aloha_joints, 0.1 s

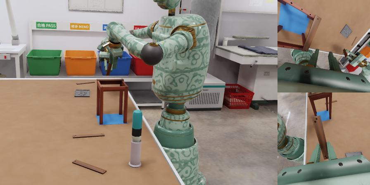R joints 62 68 -68 119 -88 61 -74, 403 -173 184, 2 73 -69, 100 2 5, 22. L joints 84 49 -68 121 -111 94 58, 412 109 275, -1 -46 -89, 28 -85 44, 32. Torso joints 313. Base. Camera 604 1670 588, -20 -94 -28, -98 20 5
[1.467, 0.850, -1.183, 2.115, -1.930, 1.646, 1.017, 0.29, 1.079, 1.194, -1.190, 2.081, -1.530, 1.065, -1.284, 0.20, 0.313, 0.000, 0.000, 0.000]

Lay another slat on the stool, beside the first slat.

[1.263, 0.905, -0.997, 2.125, -1.756, 1.408, 1.123, 0.29, 1.023, 1.119, -1.101, 2.065, -1.355, 0.961, -1.506, 0.15, 0.313, 0.000, 0.000, 0.000]
